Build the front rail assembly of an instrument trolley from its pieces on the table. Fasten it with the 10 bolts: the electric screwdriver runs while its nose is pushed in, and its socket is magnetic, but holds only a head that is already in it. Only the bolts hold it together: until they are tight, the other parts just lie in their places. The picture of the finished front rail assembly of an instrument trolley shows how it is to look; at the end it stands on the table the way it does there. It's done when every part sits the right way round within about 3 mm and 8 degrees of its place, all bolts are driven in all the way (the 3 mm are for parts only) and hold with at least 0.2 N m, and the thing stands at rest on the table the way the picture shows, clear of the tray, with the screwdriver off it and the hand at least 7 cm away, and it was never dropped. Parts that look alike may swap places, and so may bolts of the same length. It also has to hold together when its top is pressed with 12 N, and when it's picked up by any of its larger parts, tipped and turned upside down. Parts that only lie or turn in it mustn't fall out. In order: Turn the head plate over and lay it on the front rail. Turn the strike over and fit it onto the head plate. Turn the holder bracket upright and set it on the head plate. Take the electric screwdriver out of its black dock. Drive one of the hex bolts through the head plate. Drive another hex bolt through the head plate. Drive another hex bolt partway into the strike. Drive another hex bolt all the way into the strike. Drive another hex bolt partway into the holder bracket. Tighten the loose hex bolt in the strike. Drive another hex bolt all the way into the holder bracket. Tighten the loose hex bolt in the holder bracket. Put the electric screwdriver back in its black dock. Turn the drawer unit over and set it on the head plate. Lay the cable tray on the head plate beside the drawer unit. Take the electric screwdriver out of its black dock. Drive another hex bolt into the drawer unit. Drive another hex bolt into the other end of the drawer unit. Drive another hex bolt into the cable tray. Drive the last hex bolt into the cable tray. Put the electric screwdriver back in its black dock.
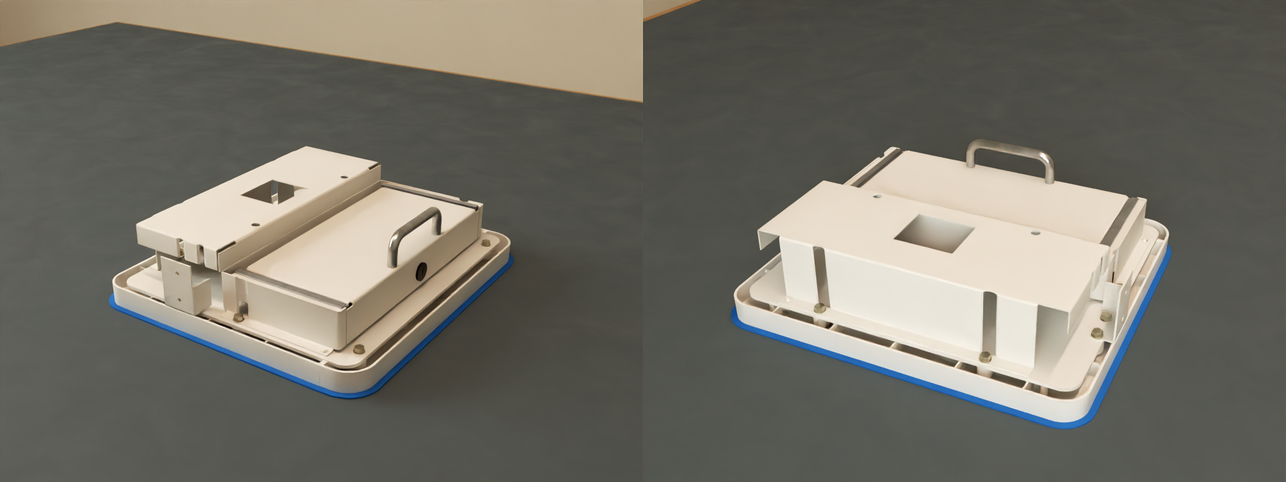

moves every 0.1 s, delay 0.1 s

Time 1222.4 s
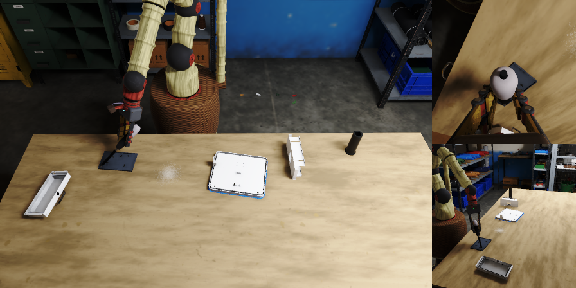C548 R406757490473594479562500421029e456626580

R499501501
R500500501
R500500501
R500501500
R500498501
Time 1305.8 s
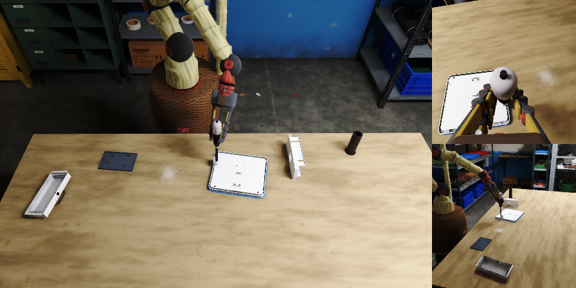C548 R504738476482577438404499526029e458634591

hold
R499499500
R499498503
R499498504
R500498504
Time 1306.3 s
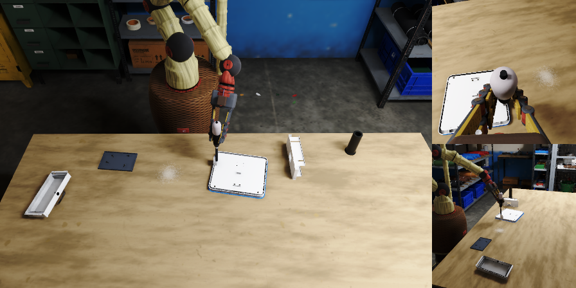C548 R503738476483577439404499527029e459633590

R500498502
R499498499
R498499497
hold
hold
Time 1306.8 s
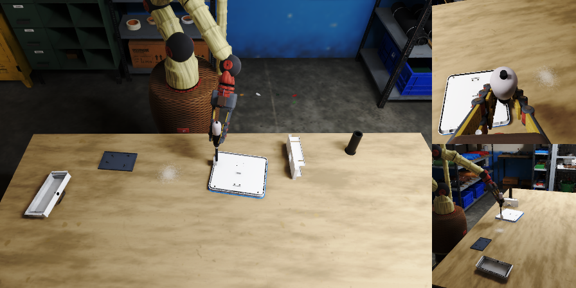C548 R503738475483578440404499526029e459633590

hold
hold
Re504492495
hold
hold
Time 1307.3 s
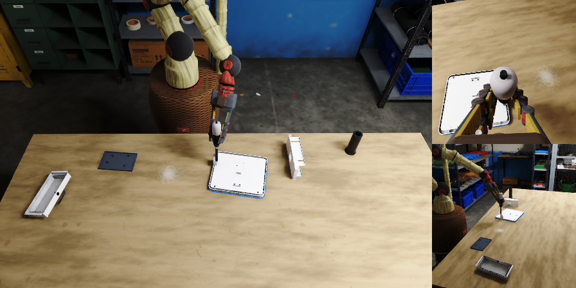C548 R503738475483578439404499527029e459632589

hold
hold
hold
R499500502
R499501503
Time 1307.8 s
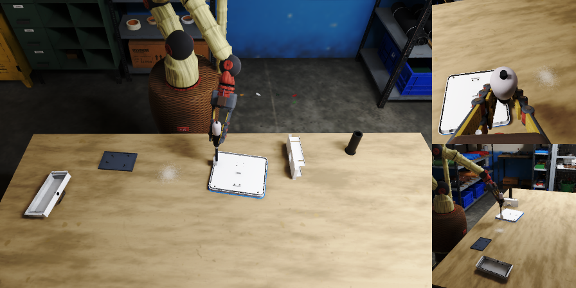C548 R504738475483578439404499526029e460631588

R499502502
R499502501
R499502501
hold
R499502502
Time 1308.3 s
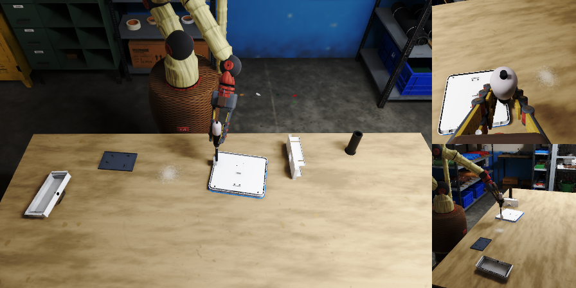C548 R504738475482577439404499526029e460631589

R499503501
hold
hold
hold
R498502501
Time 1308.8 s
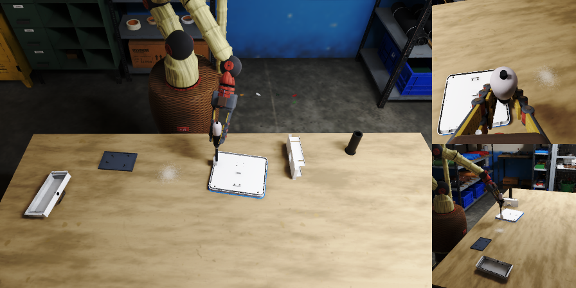C548 R504739475482577439404499526029e460631588

hold
R499503501
hold
R499502501
hold
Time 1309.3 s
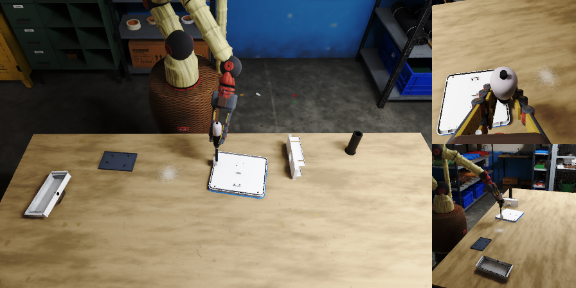C548 R504739475482577439404499526029e460632588

R498502501
hold
hold
R499503501
hold
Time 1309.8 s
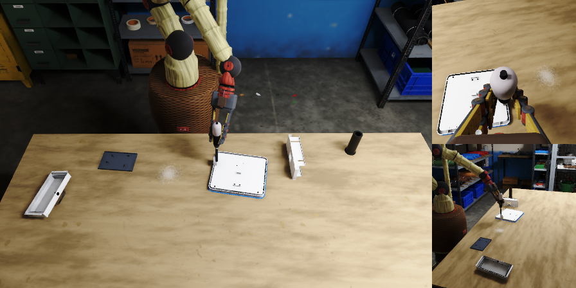C548 R504739475482577439404499526029e460632588

R499502501
hold
hold
hold
R499503501
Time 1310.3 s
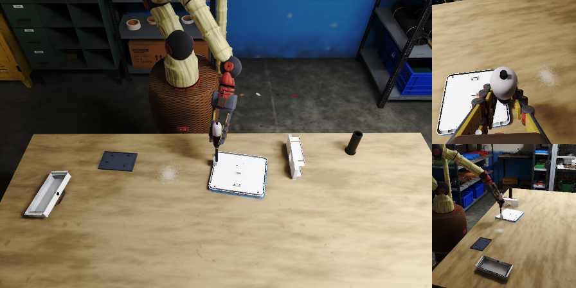C548 R504739475482577439404499526029e460632588

hold
hold
R498502501
hold
hold
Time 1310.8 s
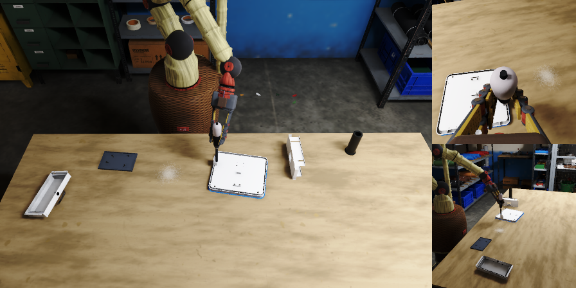C548 R504740475482577439403499526029e460632588

hold
hold
hold
hold
hold
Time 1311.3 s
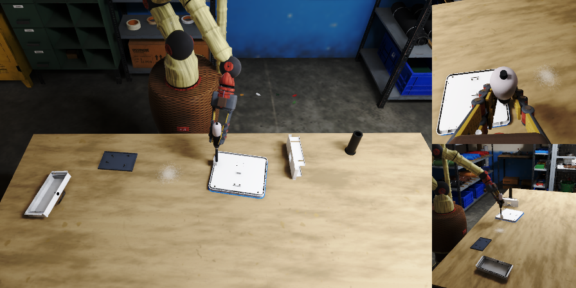C548 R504740475482577439404499526029e460632588

hold
hold
R499503501
hold
hold
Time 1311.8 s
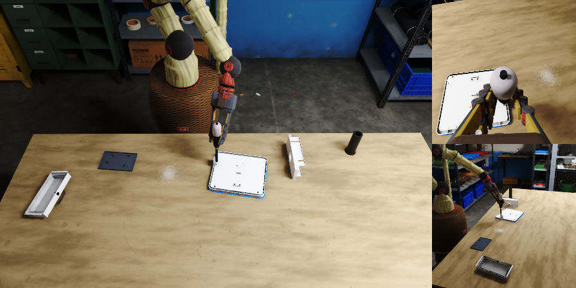C548 R504740475482577439404499526029e460632588

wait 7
R499502501
R499499502
R499495502e501494499
R499493502
R499492501e502490497
R500490501
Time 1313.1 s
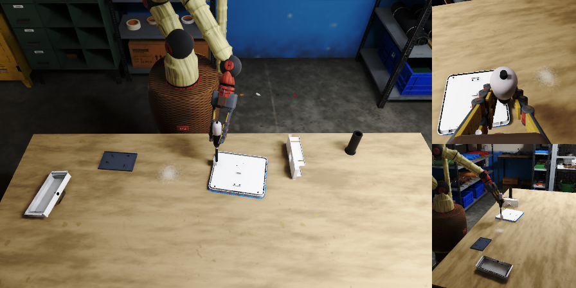C548 R504739475482577439404499526029e460629588

R501488502
R500493502
R500496501
hold
hold
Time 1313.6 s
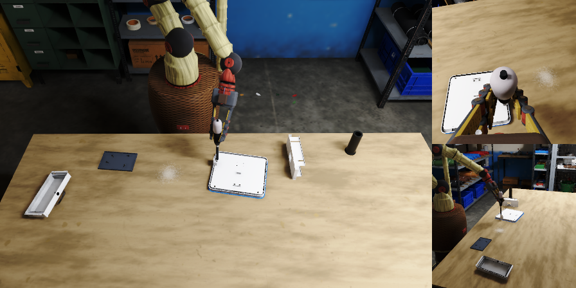C548 R504736476483577439404499526029e460628588

hold
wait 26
R499497501
R499492501
R500484501e501487499
R501476499500497500500
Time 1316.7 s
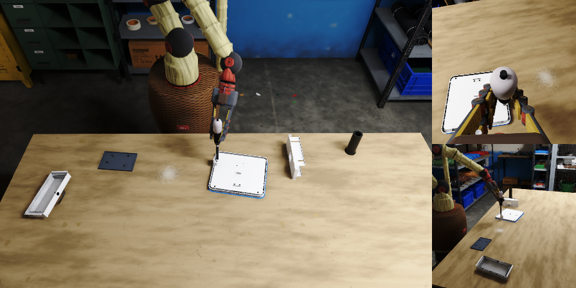C548 R504734476483577439404499526029e460628589

R501471495500491500500
R500484495500487500500
R500499494499486500500
R500514497499490500500
R500517499
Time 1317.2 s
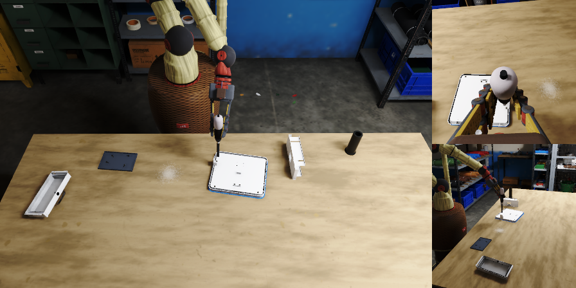C548 R505729473494577437400499508029e458622591

R500511500
R499503501
hold
hold
hold
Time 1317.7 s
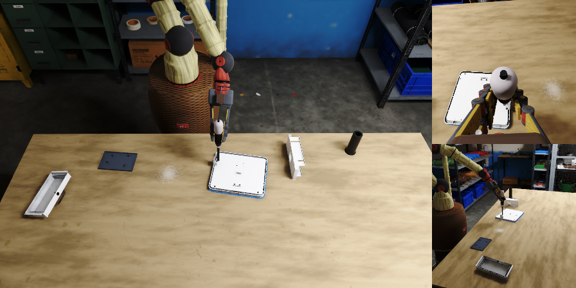C548 R505733473495577436400499507029e459624590

hold
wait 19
R497500500
R494503499
R493506499
R494506499e504499494
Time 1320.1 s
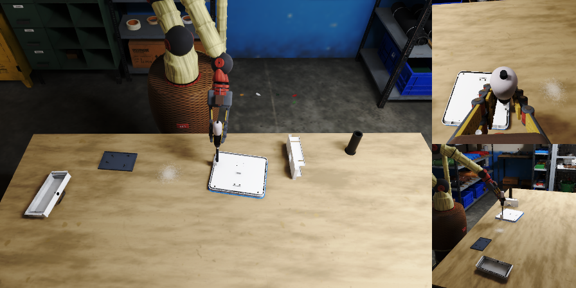C548 R504735472495577436400499507029e459624590

R496504500
hold
hold
hold
hold
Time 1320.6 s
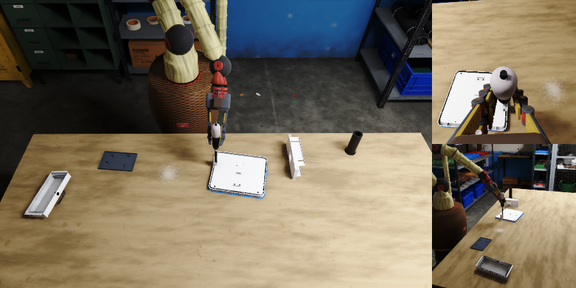C548 R503737471495577436400499507029e460624589

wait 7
R499498501
R499499501
R499500501e504496494
R499500501
R499500501
R499502502
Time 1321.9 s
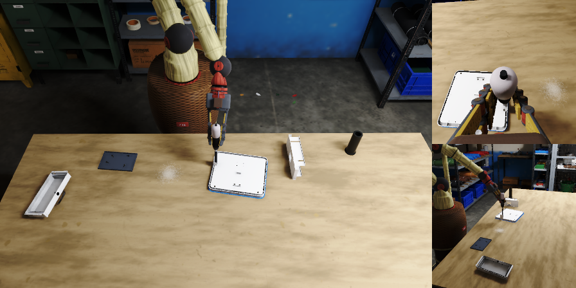C548 R503737471495577436400499507029e461622587

R499497501
R499498501
hold
hold
hold
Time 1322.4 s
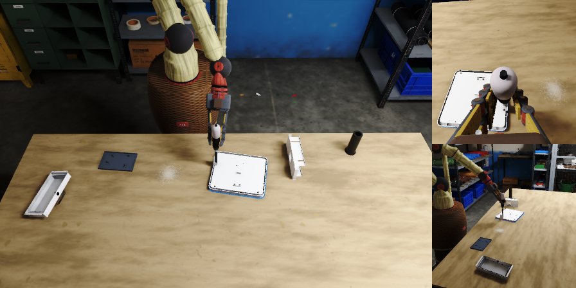C548 R503738471495577436400499507029e461623587

hold
hold
hold
hold
hold
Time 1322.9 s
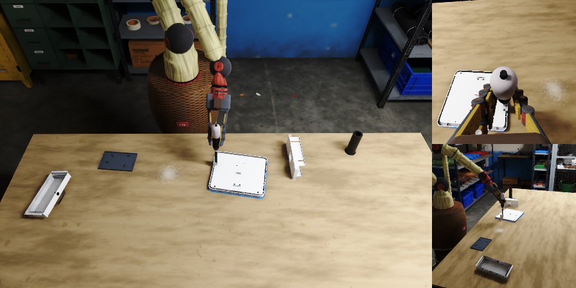C548 R503738471495577436400499507029e461623587

hold
hold
hold
hold
R499499502
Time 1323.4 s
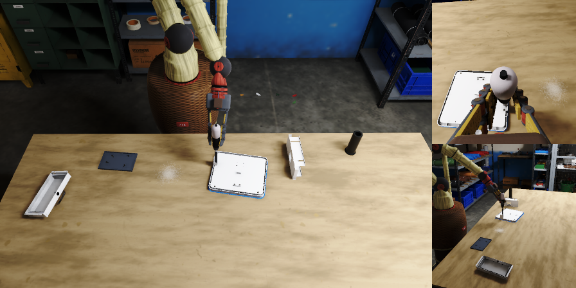C548 R503738471495577436400499507029e461623587

R499501502
R499502502
R499502501
R499503501
hold
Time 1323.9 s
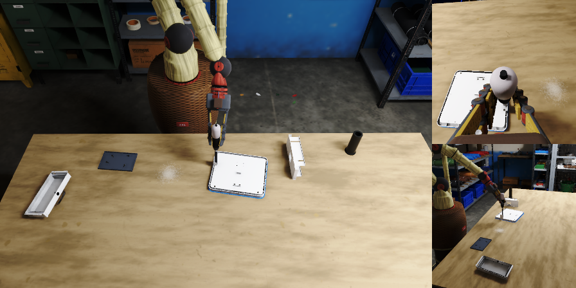C548 R503738472495577436400499507029e461623588

R499502501
R499502501
hold
R499502501
R499502501
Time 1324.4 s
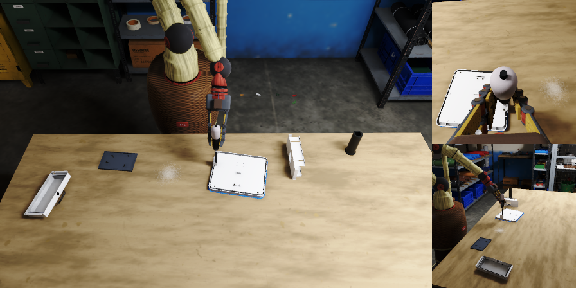C548 R503739472495577436400499507029e461623587

hold
R499502501
R499502501
R499502501
R499502501
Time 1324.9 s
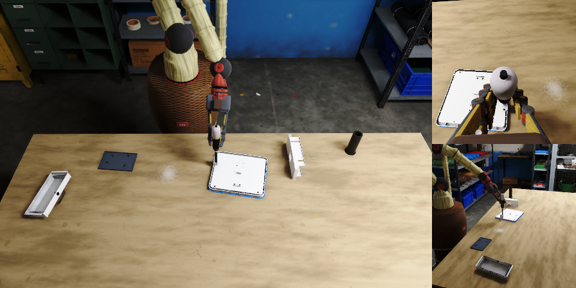C548 R503739472495577436400499507029e461624587

R499503501
hold
hold
hold
R499503501
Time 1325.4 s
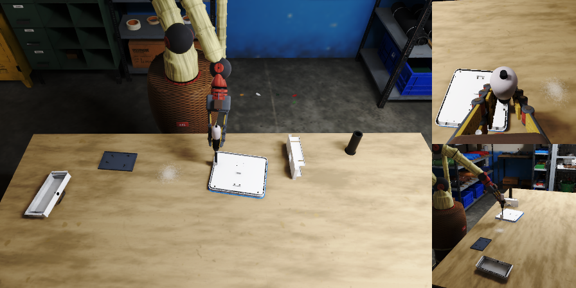C548 R503739472495577436400499505029e461624587

R499503501
hold
hold
hold
R499503501
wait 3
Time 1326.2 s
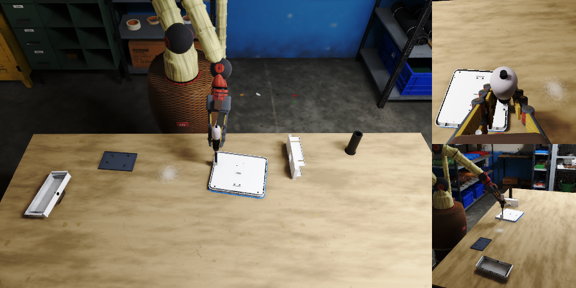C548 R503740471495577436400499507029e461624587

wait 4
R498502501e499505501
R499499501
R499496501
R499494501e501492498
R499493502
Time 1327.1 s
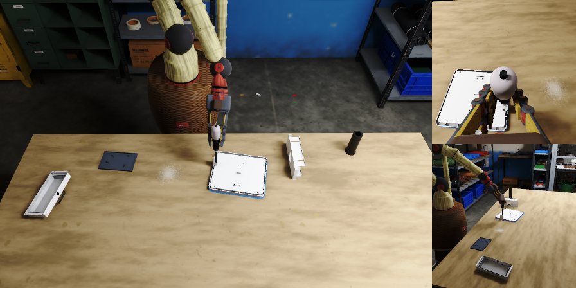C548 R503739471495577436400499507029e461624587

R501490501
R501491502
R500493502
hold
hold
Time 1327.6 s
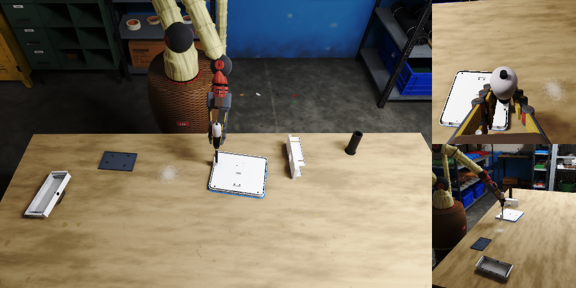C548 R504736472495577436400499507029e460621588

hold
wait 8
R499496501
R500487502
R502476502
R512468502502497501500
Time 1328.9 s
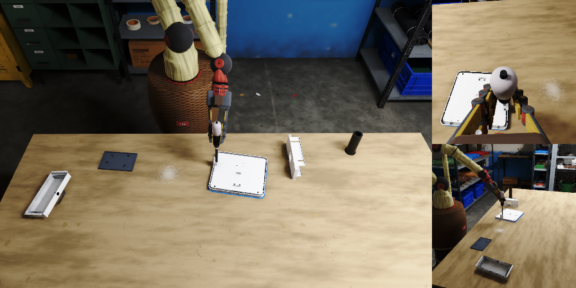C548 R504732472495577436400499506029e460619589

R524468501504493502500
R539474498506489503500
R550481497507486503500
R553483497507484503500
R552483498507483502500
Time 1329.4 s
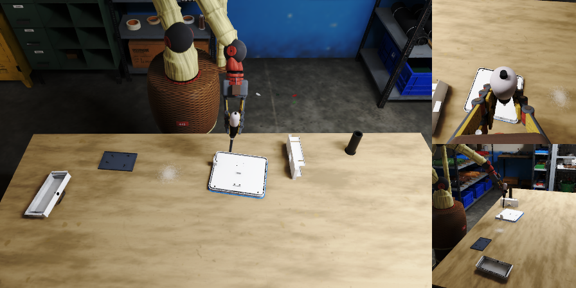C548 R522721472501583444401494489029e464611583

R552484500506482501500
R554487501506482501500
R554490503505482501500
R555491504505481500500
R554492505505481499500
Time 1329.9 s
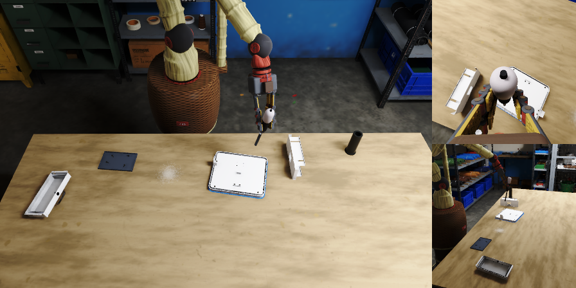C548 R551715472514589456410493458029e476606572

R555491505504481499500
R555492507503480499500
R555493508503480498500
R555493509503480497500
R555493510502480496500
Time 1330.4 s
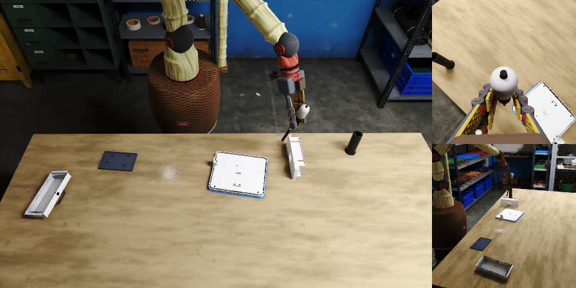C548 R583712476528592472432498426029e491608561

R554493511502480496500e525515484
R552493513501479496500
R552493513500480495500
R552492513500480494500
R550492513500480494500
